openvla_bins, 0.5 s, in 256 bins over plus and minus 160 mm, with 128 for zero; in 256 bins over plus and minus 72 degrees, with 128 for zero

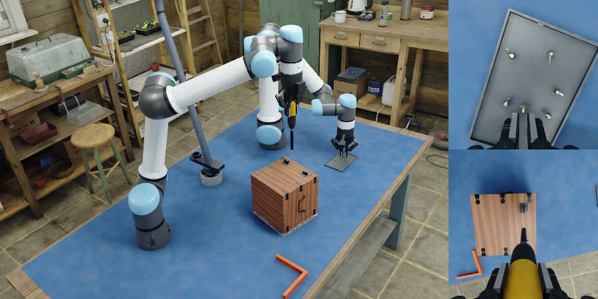R 245 -148 1514, 9 83 54, 82 -37 43, 29. L 572 15 1995, 9 83 54, -92 -13 37, 8. Camera 1183, -10 -84 -54

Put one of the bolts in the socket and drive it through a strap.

128 128 128 128 128 128 58 128 133 131 129 133 131 27
